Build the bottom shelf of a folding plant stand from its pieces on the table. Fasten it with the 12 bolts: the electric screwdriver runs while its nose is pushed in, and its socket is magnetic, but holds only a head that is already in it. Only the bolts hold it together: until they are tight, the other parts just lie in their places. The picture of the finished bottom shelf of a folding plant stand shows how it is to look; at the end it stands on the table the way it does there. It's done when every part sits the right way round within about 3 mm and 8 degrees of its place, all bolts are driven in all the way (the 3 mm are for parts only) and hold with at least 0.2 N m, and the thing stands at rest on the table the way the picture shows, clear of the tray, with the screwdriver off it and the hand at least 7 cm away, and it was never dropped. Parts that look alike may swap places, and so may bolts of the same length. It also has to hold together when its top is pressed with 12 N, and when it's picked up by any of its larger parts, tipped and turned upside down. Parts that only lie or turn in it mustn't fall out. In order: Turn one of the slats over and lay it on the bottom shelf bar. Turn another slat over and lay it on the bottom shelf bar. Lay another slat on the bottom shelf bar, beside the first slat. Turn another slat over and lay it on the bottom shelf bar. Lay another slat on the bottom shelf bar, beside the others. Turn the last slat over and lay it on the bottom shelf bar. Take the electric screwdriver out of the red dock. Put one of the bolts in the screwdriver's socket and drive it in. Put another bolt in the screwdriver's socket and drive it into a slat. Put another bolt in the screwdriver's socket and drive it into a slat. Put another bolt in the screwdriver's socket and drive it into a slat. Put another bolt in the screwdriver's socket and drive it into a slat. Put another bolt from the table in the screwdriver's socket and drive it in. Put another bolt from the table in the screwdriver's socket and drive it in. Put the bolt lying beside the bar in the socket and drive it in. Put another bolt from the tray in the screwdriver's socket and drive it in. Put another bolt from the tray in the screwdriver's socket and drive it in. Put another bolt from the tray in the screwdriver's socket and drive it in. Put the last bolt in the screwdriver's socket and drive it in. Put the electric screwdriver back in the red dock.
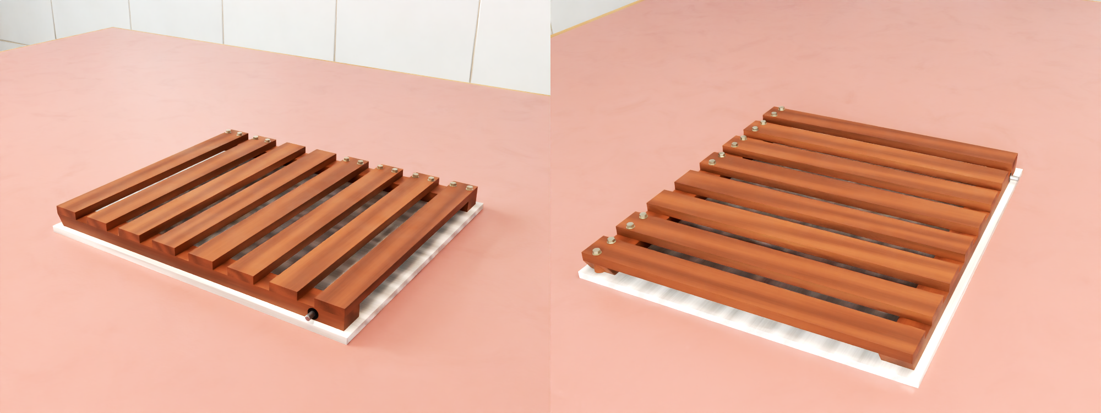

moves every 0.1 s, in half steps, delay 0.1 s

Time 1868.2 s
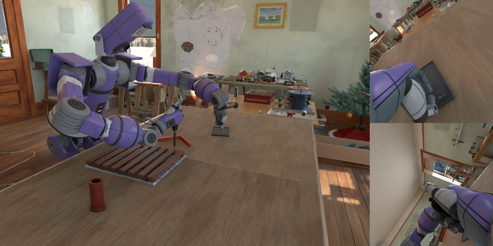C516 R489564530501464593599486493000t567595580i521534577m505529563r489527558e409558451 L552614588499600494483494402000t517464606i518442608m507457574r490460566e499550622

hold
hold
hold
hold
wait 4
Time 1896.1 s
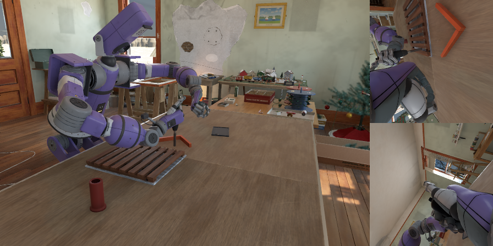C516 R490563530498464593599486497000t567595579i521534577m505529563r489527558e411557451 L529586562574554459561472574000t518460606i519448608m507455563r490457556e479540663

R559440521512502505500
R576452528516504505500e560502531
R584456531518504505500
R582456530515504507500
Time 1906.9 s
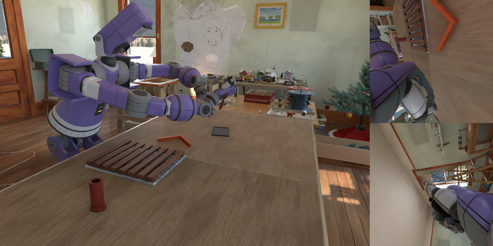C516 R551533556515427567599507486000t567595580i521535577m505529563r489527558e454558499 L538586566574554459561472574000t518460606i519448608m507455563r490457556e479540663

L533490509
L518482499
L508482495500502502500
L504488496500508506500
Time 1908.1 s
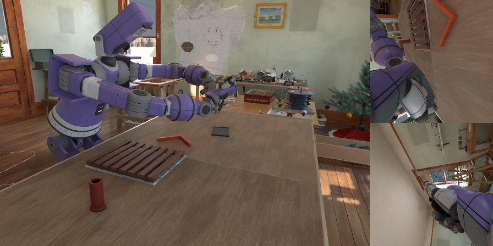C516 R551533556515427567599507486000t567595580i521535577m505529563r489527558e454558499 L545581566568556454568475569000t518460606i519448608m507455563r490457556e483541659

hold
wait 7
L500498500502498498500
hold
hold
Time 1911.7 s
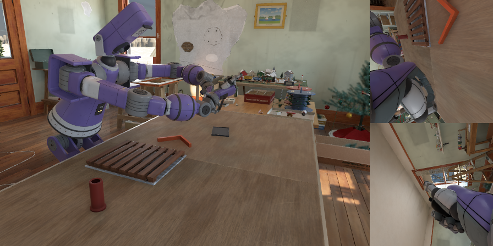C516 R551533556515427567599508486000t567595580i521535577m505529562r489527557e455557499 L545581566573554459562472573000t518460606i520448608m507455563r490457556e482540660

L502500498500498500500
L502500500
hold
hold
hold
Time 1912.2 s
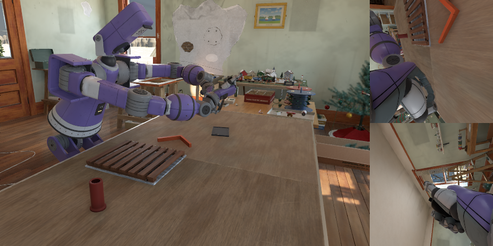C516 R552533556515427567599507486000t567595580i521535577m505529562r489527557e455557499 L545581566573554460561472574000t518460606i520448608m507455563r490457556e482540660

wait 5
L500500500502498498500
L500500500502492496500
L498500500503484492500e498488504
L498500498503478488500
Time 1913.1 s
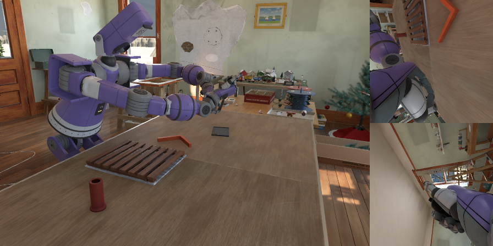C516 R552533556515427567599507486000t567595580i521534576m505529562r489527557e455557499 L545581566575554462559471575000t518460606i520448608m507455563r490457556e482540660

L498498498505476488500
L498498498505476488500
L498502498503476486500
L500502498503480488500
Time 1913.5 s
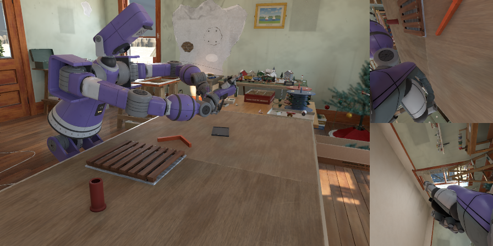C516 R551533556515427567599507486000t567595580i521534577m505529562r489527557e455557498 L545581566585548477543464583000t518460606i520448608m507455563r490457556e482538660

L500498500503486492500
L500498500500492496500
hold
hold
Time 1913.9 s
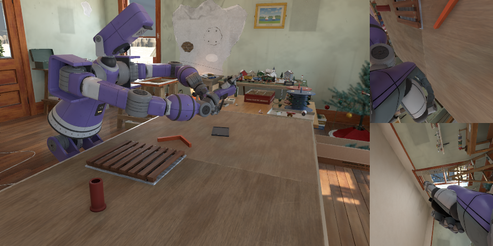C516 R552533556515427567599507486000t567595580i521534576m505529562r489527557e455557498 L545581566589543487532460586000t518460606i520448608m507455563r490457556e483539659

hold
hold
hold
hold
hold
L500498500
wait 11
L500500498500498498500
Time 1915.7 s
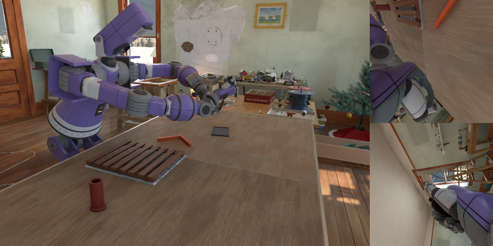C516 R552533556515427567599507486000t567595580i521534576m505529562r489527557e455557498 L545581566590543487531460586000t518460606i520448608m507455563r490457556e483539659

L500500498502492496500
L500500498503484492500
L500500498503478488500
L498500498505476488500
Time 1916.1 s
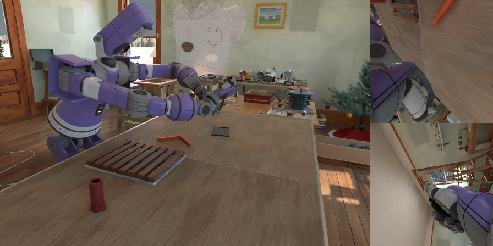C516 R552533556515427567599507486000t567595580i521534576m505529562r489527557e455557498 L546581566591540493525458587000t518460606i520448608m507455563r490457556e484540658

L498500496505476488500
L498500496503476486500
L498498498503480488500
L500498498503486492500i503514489
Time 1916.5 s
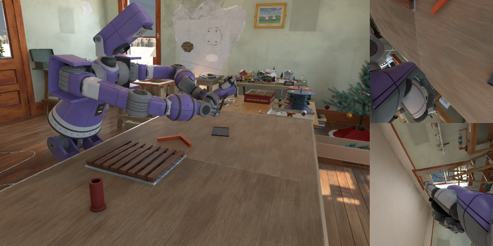C516 R552533556515427567599507486000t567595580i521535577m505529562r489527557e455557498 L545581566594530513503454589000t518460606i520448608m507455563r490457556e487543653

L500498498502492496500
hold
hold
hold
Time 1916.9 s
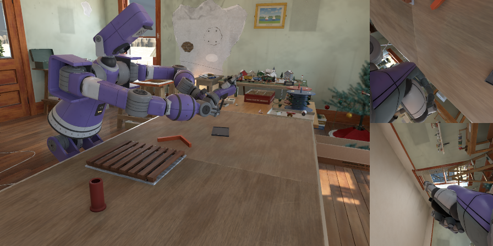C516 R552533556515427567599507486000t567595580i521535577m505529562r489527557e455557498 L545580566594528518497453588000t518460606i519448608m507455563r490457556e489544650

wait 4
L500498500500496498500
L500500500500490494500
L500500498503482490500
L500500498503478488500
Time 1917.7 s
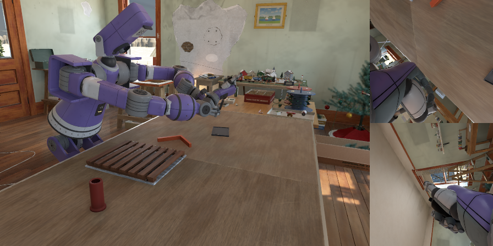C516 R551533556515427567599507486000t567595580i521535577m505529562r489527557e455557498 L545580567594526521493453588000t518460606i519448608m507455563r490457556e490544649

L500500498503478488500
L498500498505476488500e519506457
L498498498505478488500
L500500498503482490500
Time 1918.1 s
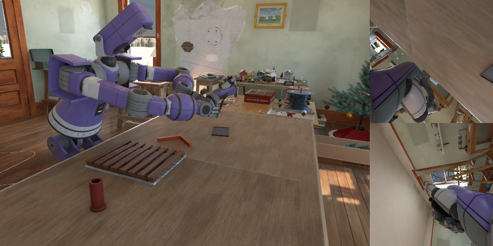C516 R552533556515427567599507486000t567595580i521535577m505529562r489527557e455557499 L545580567591517537475452584000t518460606i519448608m507455563r490457556e494547641

L500500498502488494500
hold
L498498498500498500500
hold
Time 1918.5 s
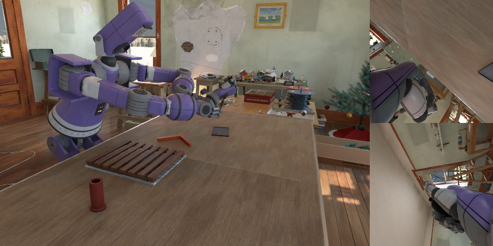C516 R552533556515427567599507486000t567595580i521535577m505529563r489527557e455557499 L545580567588512546465452580000t518460606i519448608m507455563r490457556e495548636

hold
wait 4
L500500502
L500502502500502500500
L500504502
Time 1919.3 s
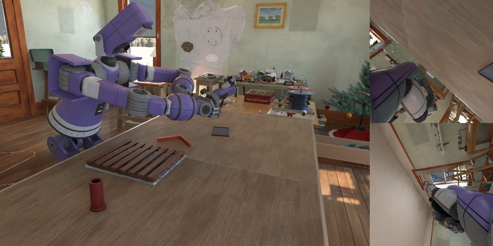C516 R552533556515427567599507486000t567595580i521535577m505529563r489527558e455557498 L545580567588512546465452580000t518460606i519448608m507455563r490457556e495548636

L500502500500502502500
hold
hold
hold
hold
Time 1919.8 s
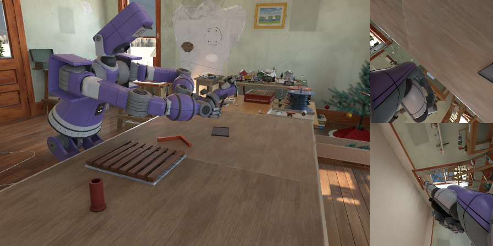C516 R551533556515427567599507486000t567595580i521535577m505529562r489527557e455557499 L545581567589513544466452581000t518460606i519448608m507455563r490457556e495548637

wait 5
L500502500
hold
L500502502
hold
hold
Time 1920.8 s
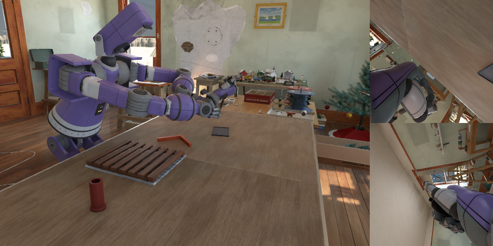C516 R552533556515427567599507486000t567595580i521535577m505529562r489527557e455557499 L545581567589513544466452581000t518460606i519448608m507455563r490457556e495548637

hold
hold
Li503514490
hold
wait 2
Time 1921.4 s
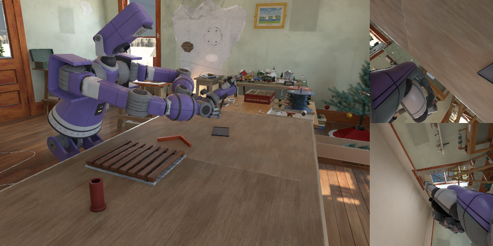C516 R551533556515427567599507486000t567595580i521535577m505529562r489527557e455557499 L545581567589513544466452581000t518460606i519448608m507455563r490457556e495548637

hold
L500498498500502500500
L500496496498506502500
L502496496
L504498500500502502500
L502498502
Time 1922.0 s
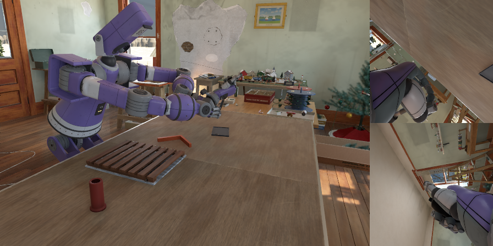C516 R551533556515427567599507486000t567595580i521535577m505529562r489527557e455557499 L546581567590514542469452582000t518460606i519448608m507455563r490457556e495548638

L500496504500498500500
L496496504
L494498502500498498500
hold
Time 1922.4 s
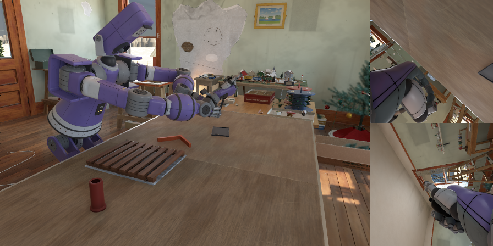C516 R551533556515427567599507486000t567595580i521535577m505529562r489527558e455557499 L546580567589514543469452582000t518460606i519448608m507455563r490457556e495547638

L496500498
L498502494500498500500
L502502494
L504500496500498498500
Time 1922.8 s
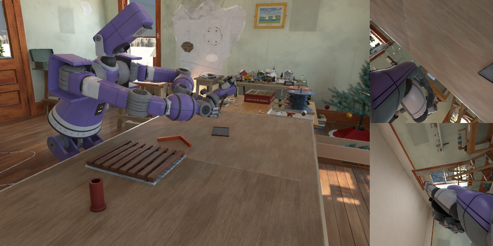C516 R552533556515427567599508486000t567595580i521535577m505529562r489527557e455557499 L545580567589513544467452581000t518460606i519448608m507455563r490457556e495548637

L502500498
hold
L502498502500498500500
L500498502
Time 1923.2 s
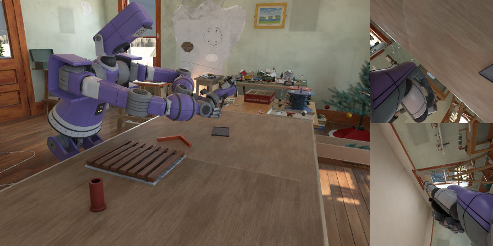C516 R552533556515427567599507486000t567595580i521535577m505529562r489527557e455557499 L546581567589513544466452581000t518460606i519448608m507455563r490457556e495548636

hold
L498498500502498498500
hold
L500500500500500500500
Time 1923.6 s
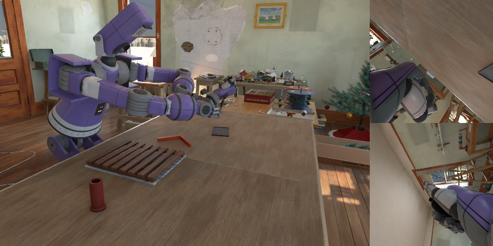C516 R551533556515427567599507486000t567595580i521535577m505529562r489527557e455557499 L545580567588512546465452580000t518460606i519448608m507455563r490457556e495548636

hold
hold
hold
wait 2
L500498500500502502500
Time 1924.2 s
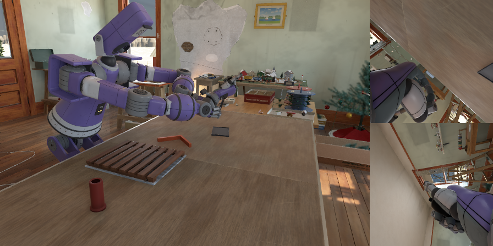C516 R552533556515427567599507486000t567595580i521535577m505529562r489527557e455557499 L545580567588512546465452580000t518460606i519448608m507455563r490457556e495548636

L498498500498510506500
L498498500497518508500
L498498502495522510500
L500496502495524512500
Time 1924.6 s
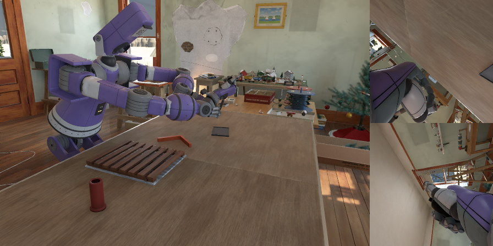C516 R552533556515427567599507486000t567595580i521535577m505529562r489527557e455557499 L545580567591516538474452584000t518460606i519448608m507455563r490457556e494547639

L500498502497524514500
L500498502497522512500
L500498500497516510500
L500498500498512506500
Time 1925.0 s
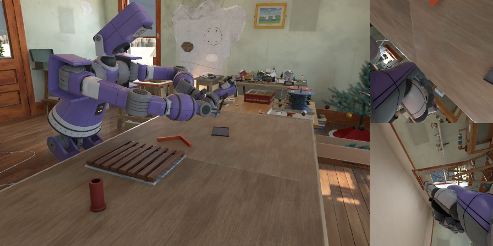C516 R552533556515427567599507486000t567595580i521535577m505529562r489527557e455557499 L545580567594525522493453588000t518460606i519448608m507455563r490457556e490545648

hold
hold
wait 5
L498498500500500502500
L500498500498506504500e495488508
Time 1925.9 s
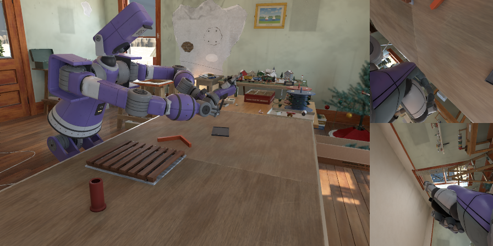C516 R552533556515427567599507486000t567595580i521535577m505529562r489527557e455557499 L545580566595527518497453588000t518460606i519448608m507455563r490457556e489544650

L500500500497514508500
L500500502497522512500
L500498504497524514500
L500496504495524514500
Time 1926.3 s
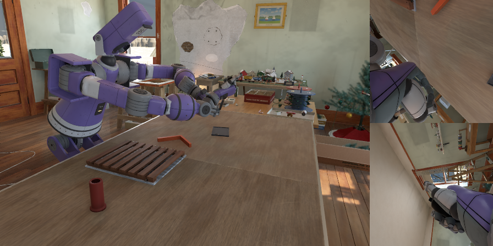C516 R552533556515427567599507486000t567595580i521535577m505529562r489527557e455556499 L545581566594532509508454589000t518460606i519448608m507455563r490457556e487542654

L502498502495524514500
L502498502497520510500
L502498502497516508500
L500500500498510506500
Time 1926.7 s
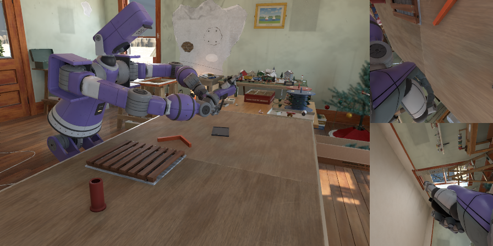C516 R552533556515427567599507486000t567595580i521535577m505529562r489527557e455557499 L545581566591541492526459587000t518460606i519448608m507455563r490457556e483539658

hold
hold
hold
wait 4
L500500500500506504500
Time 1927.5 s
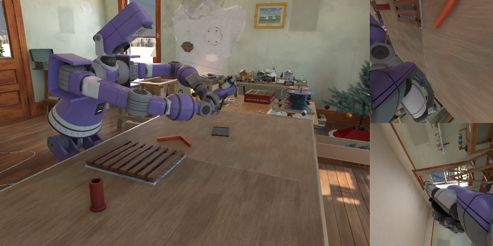C516 R551533556515427567599507486000t567595580i521535577m505529562r489527557e455557499 L545581566590543488531460586000t518460606i519448608m507455563r490457556e483539659

L500500502497516508500
L500500502497524512500
L502498504497528516500
L504498504495528516500
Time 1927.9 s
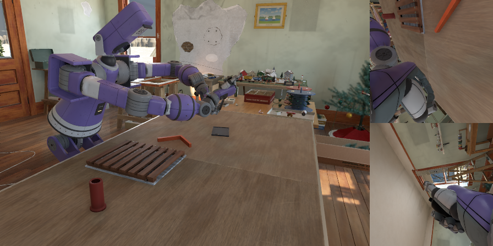C516 R551533556515427567599507486000t567595580i521535577m505529562r489527557e455557499 L545581566585547478542463583000t518460606i519448608m507455563r490457556e482538660

L504498502493530515500
L502498502495526514500
L500498500497522510500
L500498498498514506500
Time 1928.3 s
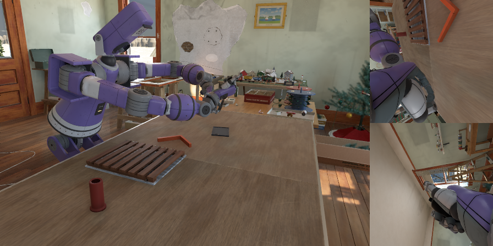C516 R552533556515427567599507486000t567595580i521535577m505529562r489527557e455557499 L545581566574555460561472574000t518460606i519448608m507455563r490457556e482538660

hold
hold
hold
hold
hold
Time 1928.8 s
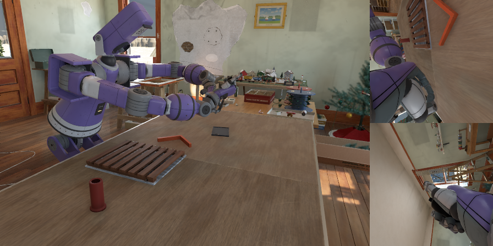C516 R552533556515427567599507486000t567595580i521535577m505529562r489527557e455556499 L545581566570556455566474570000t518460606i519448608m507455563r490457556e483539659

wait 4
L498500500500498500500
hold
hold
hold
